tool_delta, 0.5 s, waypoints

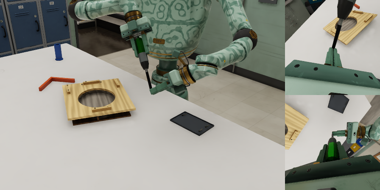R -2 364 1047, 23 77 -59, 91 -38 -14, 30. L 42 478 952, -82 54 18, 47 45 76, 2. Base. Camera 1402, 0 46 89, 100 0 0

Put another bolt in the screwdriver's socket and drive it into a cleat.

R500500496500500500485 L503500500500501500499
